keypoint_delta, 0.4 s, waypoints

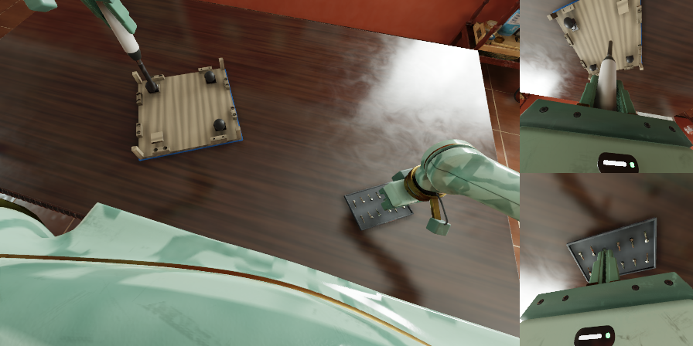R 323 541 174, 0 100 0, -97 0 -23, 2. L -265 259 443, 9 95 30, -96 0 29, 30. Base. Camera 1325, 0 90 44, 100 0 0

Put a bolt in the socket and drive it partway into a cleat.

R501493501503501501495501499 L500499500528500491472500508
